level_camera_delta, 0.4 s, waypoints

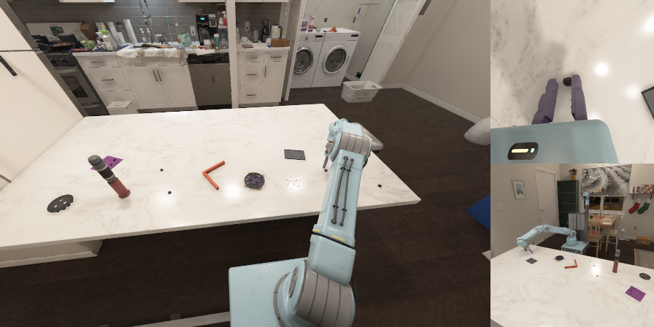R 413 607 597, -23 85 -48, -90 0 44, 23. Base. Camera 1397, 0 70 71, 100 0 0

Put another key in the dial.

R500512498500492500500 B500500500
